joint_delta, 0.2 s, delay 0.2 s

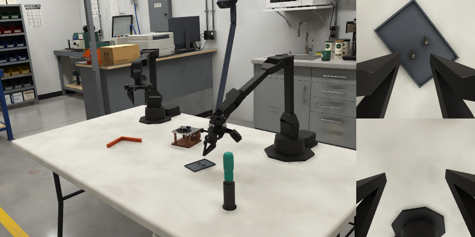R joints 36 -10 108 0 81 -1, 307 -291 189, 2 1 -100, 60 -80 0, 62. L joints 26 3 123 17 33 141, 400 268 63, 27 -31 -91, -79 -62 -3, 31. Camera 1430 1217 632, -65 -70 -28, -72 69 -6

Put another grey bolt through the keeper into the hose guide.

L488509519512475524500
